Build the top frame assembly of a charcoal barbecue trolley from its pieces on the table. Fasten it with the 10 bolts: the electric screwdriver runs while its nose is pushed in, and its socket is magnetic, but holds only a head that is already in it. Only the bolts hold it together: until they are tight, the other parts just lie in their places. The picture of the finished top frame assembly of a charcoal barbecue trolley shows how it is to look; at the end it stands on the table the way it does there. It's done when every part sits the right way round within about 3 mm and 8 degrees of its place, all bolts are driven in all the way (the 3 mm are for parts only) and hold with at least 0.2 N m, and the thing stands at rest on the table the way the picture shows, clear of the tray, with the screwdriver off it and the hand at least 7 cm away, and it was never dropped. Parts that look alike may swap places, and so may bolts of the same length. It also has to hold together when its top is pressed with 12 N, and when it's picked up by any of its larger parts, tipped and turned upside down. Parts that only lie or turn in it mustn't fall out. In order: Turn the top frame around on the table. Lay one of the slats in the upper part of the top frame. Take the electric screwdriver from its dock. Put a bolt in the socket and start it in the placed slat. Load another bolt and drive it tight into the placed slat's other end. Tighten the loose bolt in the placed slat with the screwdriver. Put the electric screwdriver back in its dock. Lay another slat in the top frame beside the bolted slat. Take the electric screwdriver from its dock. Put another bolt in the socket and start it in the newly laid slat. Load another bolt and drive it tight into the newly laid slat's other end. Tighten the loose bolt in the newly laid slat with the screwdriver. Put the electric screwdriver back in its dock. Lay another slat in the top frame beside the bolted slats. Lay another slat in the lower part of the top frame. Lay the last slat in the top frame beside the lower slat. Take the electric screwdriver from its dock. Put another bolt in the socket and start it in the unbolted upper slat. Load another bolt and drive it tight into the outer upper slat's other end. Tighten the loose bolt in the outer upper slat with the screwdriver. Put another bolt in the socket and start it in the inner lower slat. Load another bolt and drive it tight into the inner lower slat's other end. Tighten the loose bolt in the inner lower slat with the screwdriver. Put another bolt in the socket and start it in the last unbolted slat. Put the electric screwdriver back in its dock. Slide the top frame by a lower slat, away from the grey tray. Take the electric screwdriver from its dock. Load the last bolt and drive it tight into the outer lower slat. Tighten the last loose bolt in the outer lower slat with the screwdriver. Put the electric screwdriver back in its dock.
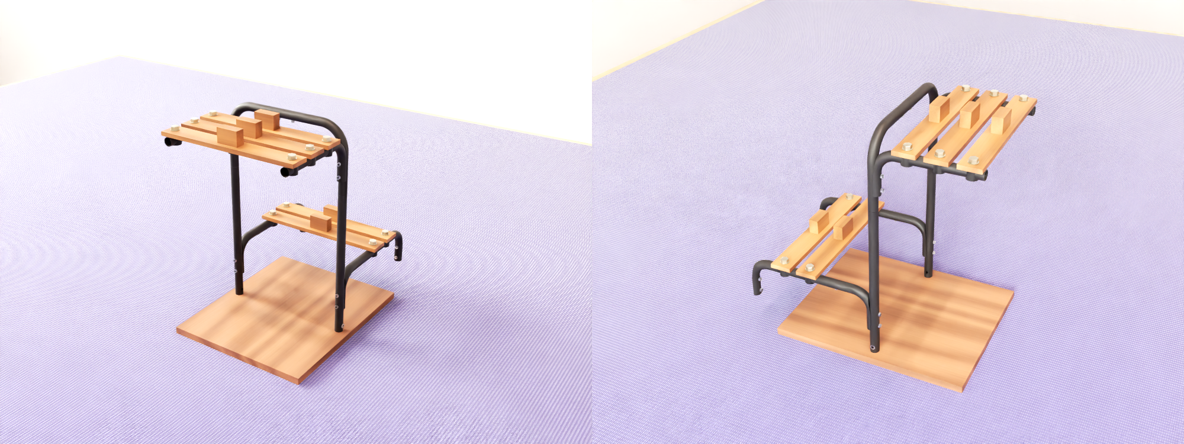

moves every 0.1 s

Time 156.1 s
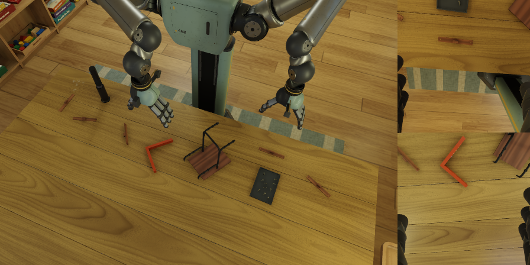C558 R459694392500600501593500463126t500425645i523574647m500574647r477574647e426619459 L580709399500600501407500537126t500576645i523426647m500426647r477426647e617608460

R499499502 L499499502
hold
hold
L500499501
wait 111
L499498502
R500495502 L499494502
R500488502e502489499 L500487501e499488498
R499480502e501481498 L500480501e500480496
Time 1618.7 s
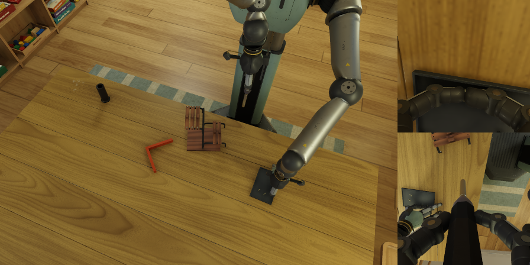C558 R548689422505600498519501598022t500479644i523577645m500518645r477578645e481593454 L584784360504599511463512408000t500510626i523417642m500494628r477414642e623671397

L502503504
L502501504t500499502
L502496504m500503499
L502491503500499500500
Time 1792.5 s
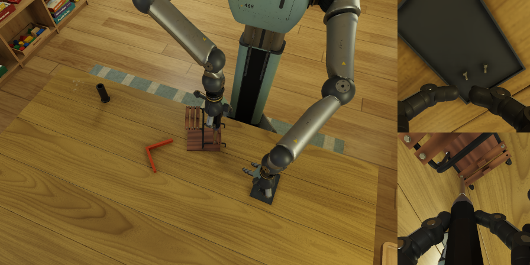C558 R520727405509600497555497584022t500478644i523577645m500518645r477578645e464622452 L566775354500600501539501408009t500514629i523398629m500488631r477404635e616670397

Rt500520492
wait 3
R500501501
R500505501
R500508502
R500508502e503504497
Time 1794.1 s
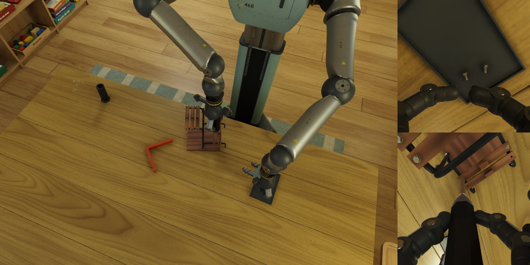C558 R520732404509600497555498584022t500478644i523577645m500518645r477578645e465625451 L566775354500600501539501408009t500514629i523398629m500488631r477404635e616670397

hold
hold
hold
hold
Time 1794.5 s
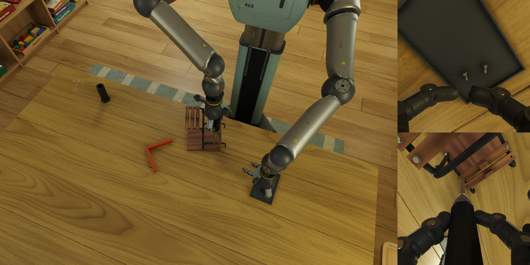C558 R520732405509600497555498584022t500478644i523577645m500518645r477578645e465625451 L566775354500600501539501408009t500514629i523398629m500488631r477404635e616670397

hold
hold
hold
hold
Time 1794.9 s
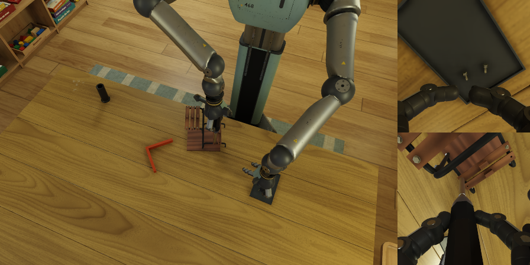C558 R520732405509600497555498584022t500478644i523577645m500518645r477578645e465625451 L566775354500600501539501408009t500514629i523398629m500488631r477404635e616670397

hold
hold
hold
Rm500469483
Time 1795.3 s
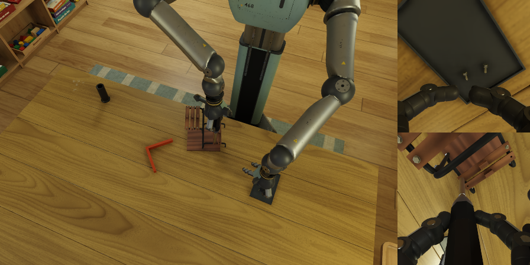C558 R520732405509600497555498584022t500478644i523577645m500518645r477578645e465625451 L566775354500600501539501408009t500514629i523398629m500488631r477404635e616670397

hold
hold
hold
hold
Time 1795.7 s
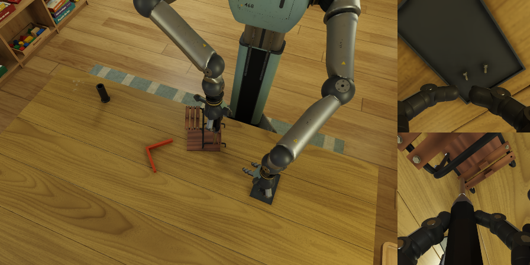C558 R520732405509600497555498584022t500478644i523577645m500518645r477578645e465625451 L566775354500600501539501408009t500514629i523398629m500488631r477404635e616670397

hold
hold
hold
hold
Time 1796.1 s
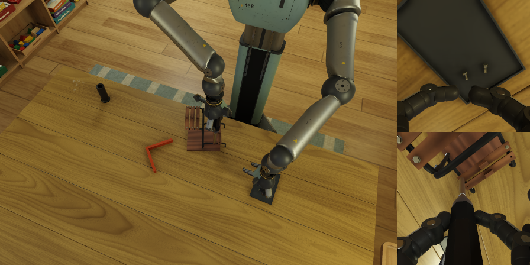C558 R520732405509600497555498584022t500478644i523577645m500518645r477578645e465625451 L566775354500600501539501408009t500514629i523398629m500488631r477404635e616670397

hold
hold
hold
hold
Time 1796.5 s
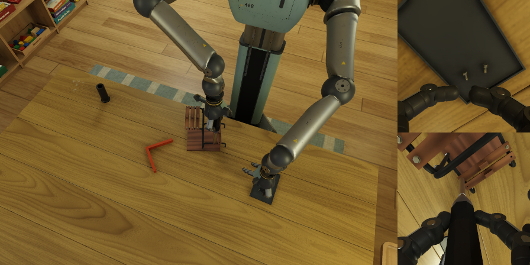C558 R520732405509600497555498584022t500478644i523577645m500518645r477578645e465625451 L566775354500600501539501408009t500514629i523398629m500488631r477404635e616670397

hold
hold
hold
hold
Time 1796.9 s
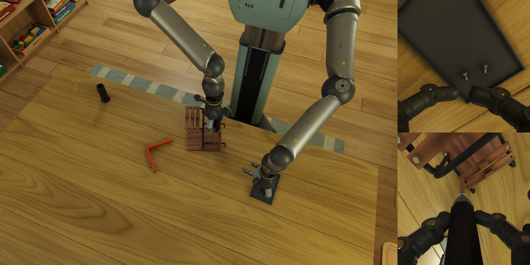C558 R520732405509600497555498584022t500478644i523577645m500518645r477578645e465625451 L566775354500600501539501408009t500514629i523398629m500488631r477404635e616670397

hold
hold
hold
hold
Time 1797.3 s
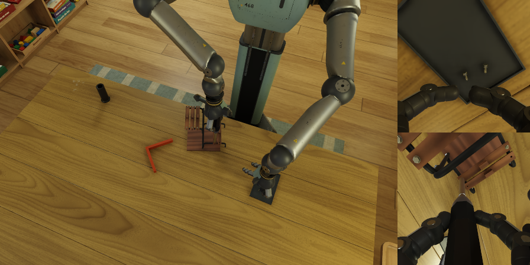C558 R520732405509600497555498584022t500478644i523577645m500518645r477578645e465625451 L566775354500600501539501408009t500514629i523398629m500488631r477404635e616670397

hold
hold
hold
hold
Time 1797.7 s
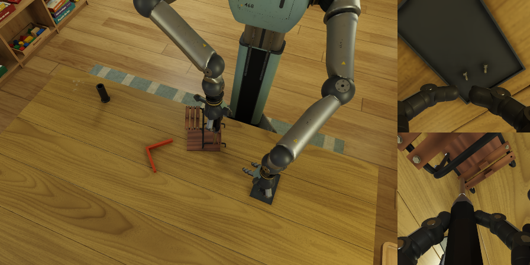C558 R520732405509600497555498584022t500478644i523577645m500518645r477578645e465625451 L566775354500600501539501408009t500514629i523398629m500488631r477404635e616670397

hold
hold
hold
hold
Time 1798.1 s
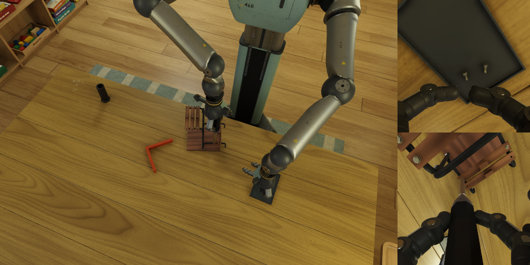C558 R520732405509600497555498584022t500478644i523577645m500518645r477578645e465625451 L566775354500600501539501408009t500514629i523398629m500488631r477404635e616670397

hold
hold
hold
R500499502
R500498502
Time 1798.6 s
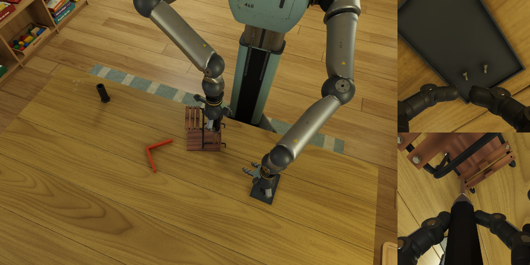C558 R520732405509600497555498584022t500478644i523577645m500518645r477578645e465625451 L566775354500600501539501408009t500514629i523398629m500488631r477404635e616670397

R500497501
hold
R501497500
hold
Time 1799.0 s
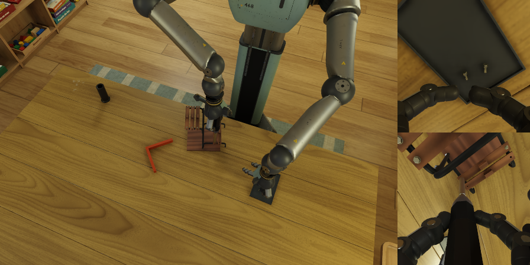C558 R520732405509600497555497584022t500478644i523577645m500518645r477578645e465625451 L566775354500600501539501408009t500514629i523398629m500488631r477404635e616670397

R501498501
R500500501
R500501501
hold
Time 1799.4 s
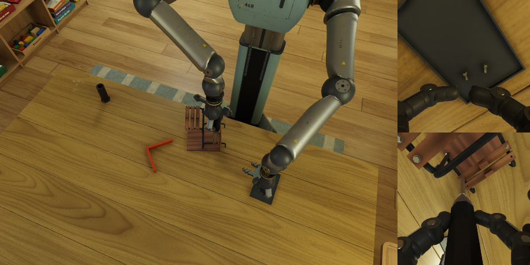C558 R520732404509600497555497584022t500478644i523577645m500518645r477578645e465625451 L566775354500600501539501408009t500514629i523398629m500488631r477404635e616670397

R500500502
hold
hold
hold
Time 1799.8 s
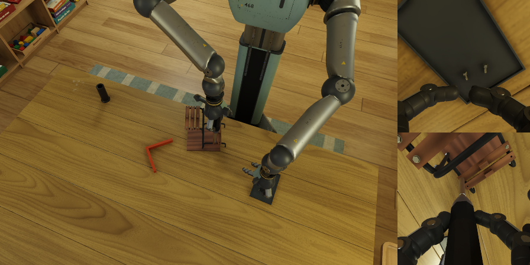C558 R520732405509600497555498584022t500478644i523577645m500518645r477578645e465625451 L566775354500600501539501408009t500514629i523398629m500488631r477404635e616670397

hold
hold
hold
hold
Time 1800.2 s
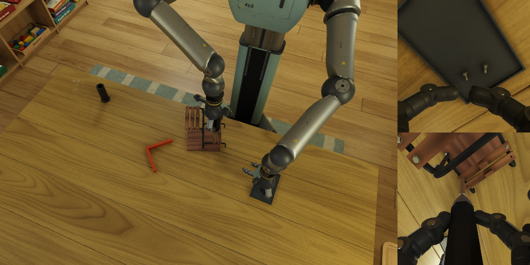C558 R520732405509600497555498584022t500478644i523577645m500518645r477578645e465625451 L566775354500600501539501408009t500514629i523398629m500488631r477404635e616670397

hold
hold
hold
hold
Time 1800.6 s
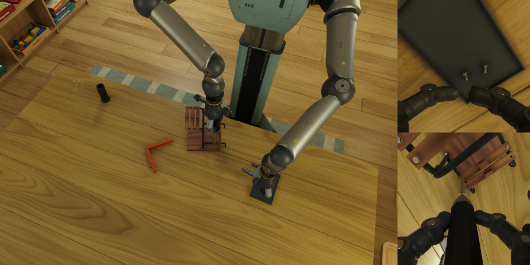C558 R520732405509600497555498584022t500478644i523577645m500518645r477578645e465625451 L566775354500600501539501408009t500514629i523398629m500488631r477404635e616670397

hold
hold
hold
hold
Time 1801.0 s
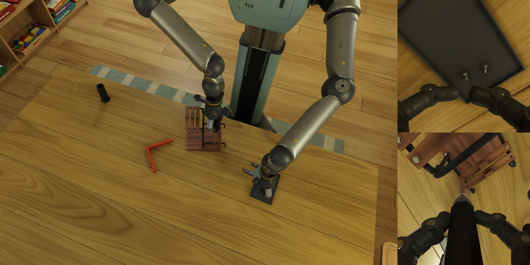C558 R520732405509600497555498584022t500478644i523577645m500518645r477578645e465625451 L566775354500600501539501408009t500514629i523398629m500488631r477404635e616670397

hold
hold
hold
hold
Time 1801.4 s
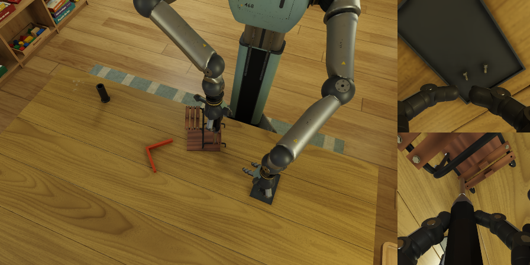C558 R520732405509600497555498584022t500478644i523577645m500518645r477578645e465625451 L566775354500600501539501408009t500514629i523398629m500488631r477404635e616670397

hold
hold
hold
hold
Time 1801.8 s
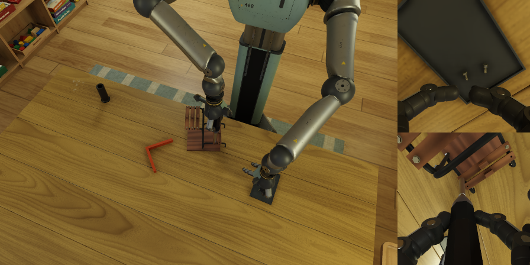C558 R520732405509600497555498584022t500478644i523577645m500518645r477578645e465625451 L566775354500600501539501408009t500514629i523398629m500488631r477404635e616670397

hold
hold
hold
hold
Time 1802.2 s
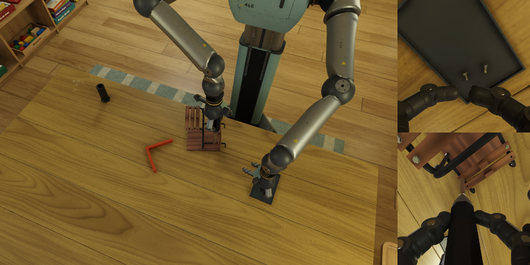C558 R520732405509600497555498584022t500478644i523577645m500518645r477578645e465625451 L566775354500600501539501408009t500514629i523398629m500488631r477404635e616670397

hold
hold
hold
hold
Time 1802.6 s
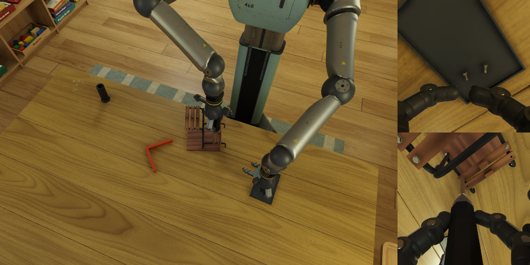C558 R520732405509600497555498584022t500478644i523577645m500518645r477578645e465625451 L566775354500600501539501408009t500514629i523398629m500488631r477404635e616670397

hold
hold
hold
hold
Rt500519493
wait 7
R500500501500497500500
R500500501500490500500
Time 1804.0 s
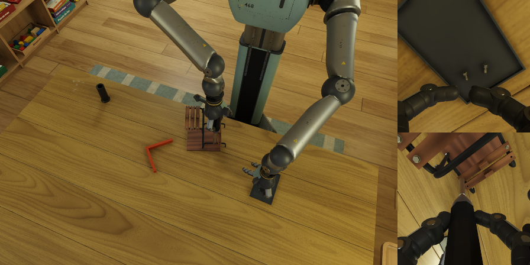C558 R520732405509600497553498585022t500478644i523577645m500518645r477578645e465625451 L566775354500600501539501408009t500514629i523398629m500488631r477404635e616670397

R500500501500485500500
R500500501500483500500
R500500501500482500500
R500500501500482500500
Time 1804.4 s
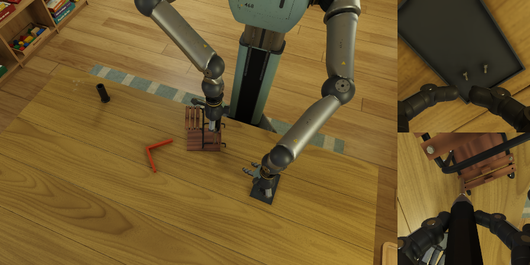C558 R520732405510599499531498595022t500478644i523577645m500517645r477578645e466624450 L566775354500600501539501408009t500514629i523398629m500488631r477404635e616670397

R500500501500483500500
R500500501500483500500e507495496
R500500501500482500500
R500500501500482500500
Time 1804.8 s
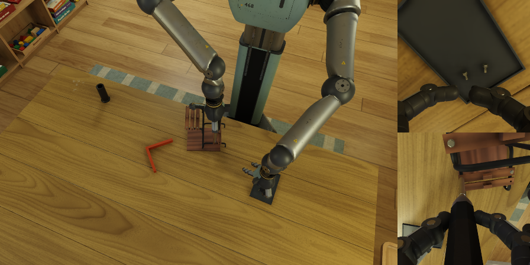C558 R520732404510600502505498600022t500478644i523577645m500517645r477578645e468621449 L566775354500600501539501408009t500514629i523398629m500488631r477404635e616669397

R500500501500485500500
hold
hold
hold
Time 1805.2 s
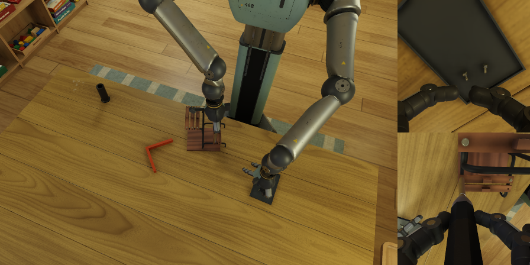C558 R520732404510600503492498600022t500478644i523577645m500518645r477578645e469620449 L566775354500600501539501408009t500514629i523398629m500488631r477404635e616670397

hold
hold
hold
hold
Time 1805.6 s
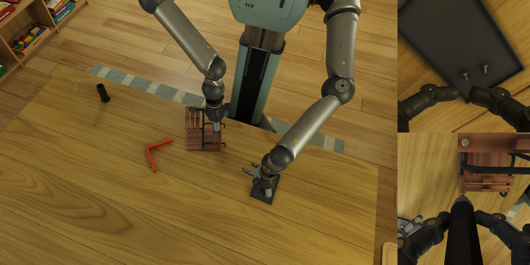C558 R520732404510600503492498600022t500478644i523577645m500518645r477578645e469620449 L566775354500600501539501408009t500514629i523398629m500488631r477404635e616670397

hold
hold
hold
hold
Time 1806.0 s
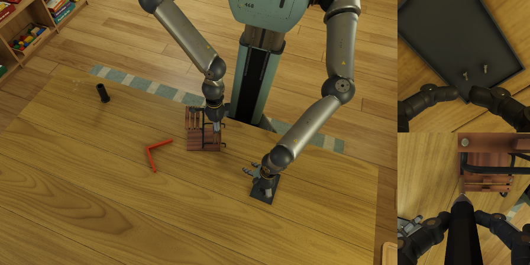C558 R520732404510600503492498600022t500478644i523577645m500518645r477578645e469620449 L566775354500600501539501408009t500514629i523398629m500488631r477404635e616670397

hold
hold
hold
hold
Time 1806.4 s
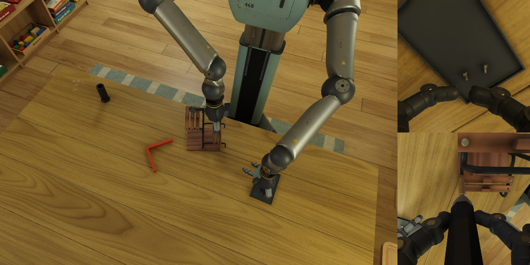C558 R520732404510600503492498600022t500478644i523577645m500518645r477578645e469620449 L566775354500600501539501408009t500514629i523398629m500488631r477404635e616670397

hold
hold
hold
hold
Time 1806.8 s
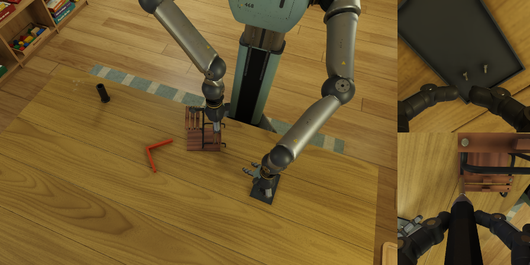C558 R520732404510600503492498600022t500478644i523577645m500518645r477578645e469620449 L566775354500600501539501408009t500514629i523398629m500488631r477404635e616670397

hold
hold
hold
hold
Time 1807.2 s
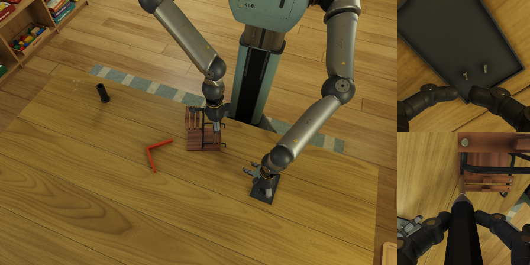C558 R520732404510600503492498600022t500478644i523577645m500518645r477578645e469620449 L566775354500600501539501408009t500514629i523398629m500488631r477404635e616670397

hold
hold
hold
hold
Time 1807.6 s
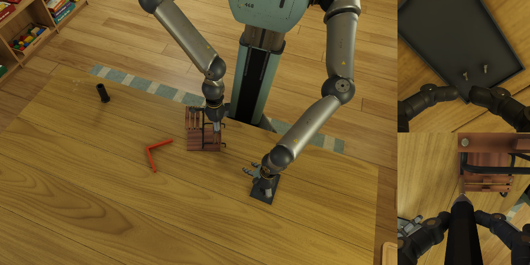C558 R520732404510600503492498600022t500478644i523577645m500518645r477578645e469620449 L566775354500600501539501408009t500514629i523398629m500488631r477404635e616670397

hold
hold
hold
hold
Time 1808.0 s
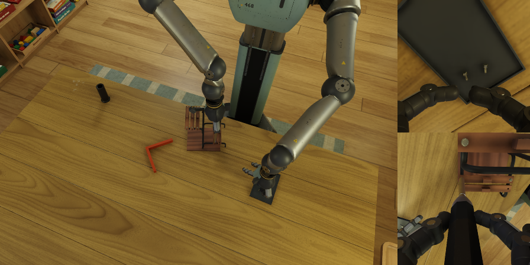C558 R520732404510600503492498600022t500478644i523577645m500518645r477578645e469620449 L566775354500600501539501408009t500514629i523398629m500488631r477404635e616670397

hold
hold
hold
hold
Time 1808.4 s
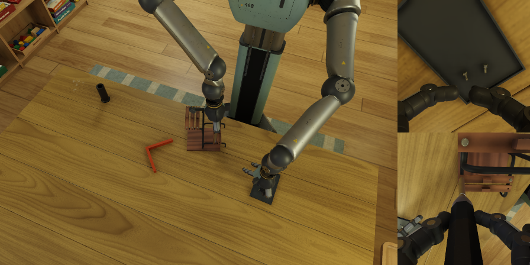C558 R520732404510600503492498600022t500478644i523577645m500518645r477578645e469620449 L566775354500600501539501408009t500514629i523398629m500488631r477404635e616670397

hold
hold
R500500501500507500500
R500500501500514500500
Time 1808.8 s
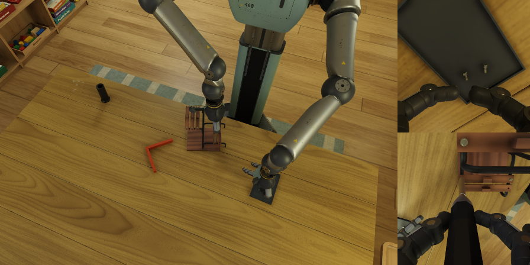C558 R520732404510600502496498600022t500478644i523577645m500518645r477578645e469621449 L566775354500600501539501408009t500514629i523398629m500488631r477404635e616670397

R500500502500517500500
R500500501500518500500
R500500501500518500500
R500500501500518500500
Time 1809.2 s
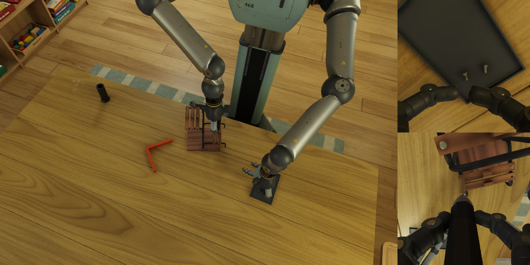C558 R520732404510600500522498598022t500478644i523577645m500518645r477578645e467623450 L566775354500600501539501408009t500514629i523398629m500488631r477404635e616670397

R500500502500518500500e498504501
R500499501500518500500
R500498501500518500500
R500498501500516500500
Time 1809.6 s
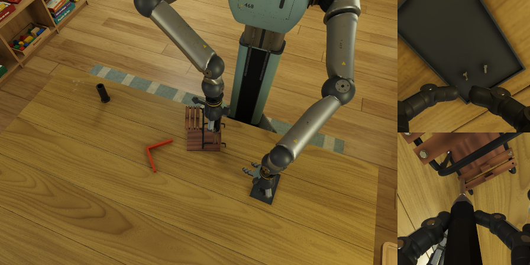C558 R520733405510599498547497588022t500478645i523577645m500517645r477578645e465625451 L566775354500600501539501408009t500514629i523398629m500488631r477404635e616670397

R500498501500510500500
hold
hold
hold
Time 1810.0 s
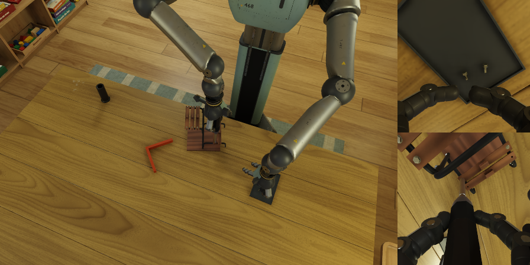C558 R520733404509600497555497584022t500478645i523577645m500517645r477578645e464626451 L566775354500600501539501408009t500514629i523398629m500488631r477404635e616670397

R501498502
hold
hold
hold
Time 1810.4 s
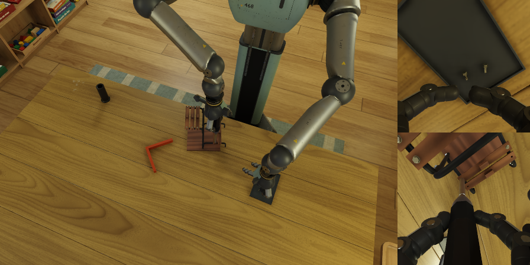C558 R520732405509600497555497584022t500478645i523577645m500517645r477578645e465626451 L566775354500600501539501408009t500514629i523398629m500488631r477404635e616670397

hold
hold
hold
hold
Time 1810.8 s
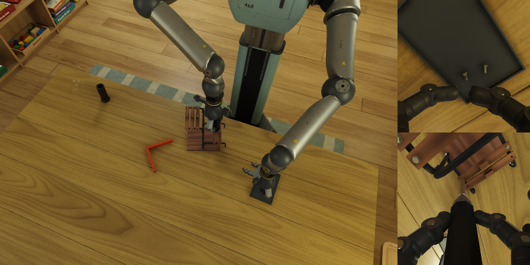C558 R520732405509600497554497584022t500478645i523577645m500517645r477578645e465626451 L566775354500600501539501408009t500514629i523398629m500488631r477404635e616670397

hold
hold
hold
hold
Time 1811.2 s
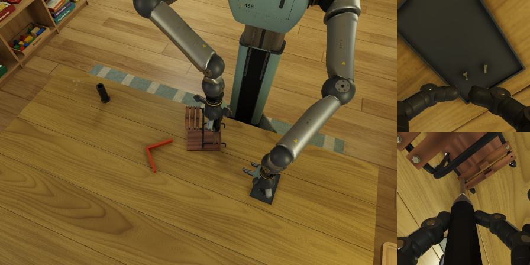C558 R520732405509600497554497584022t500478645i523577645m500517645r477578645e465626451 L566775354500600501539501408009t500514629i523398629m500488631r477404635e616670397

hold
hold
Rt500520492
hold
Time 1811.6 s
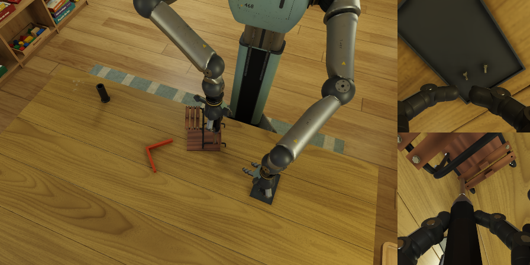C558 R520732405509600497554497584022t500478645i523577645m500517645r477578645e465626451 L566775354500600501539501408009t500514629i523398629m500488631r477404635e616670397

hold
hold
hold
hold
hold
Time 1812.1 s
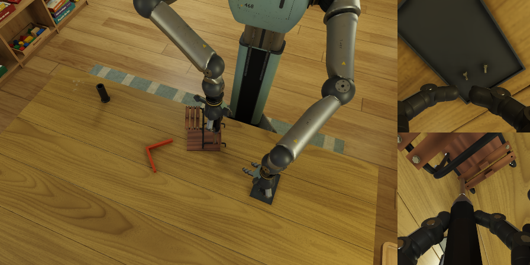C558 R520732405509600497554497584022t500478645i523577645m500517645r477578645e465626451 L566775354500600501539501408009t500514629i523398629m500488631r477404635e616670397

hold
hold
hold
hold
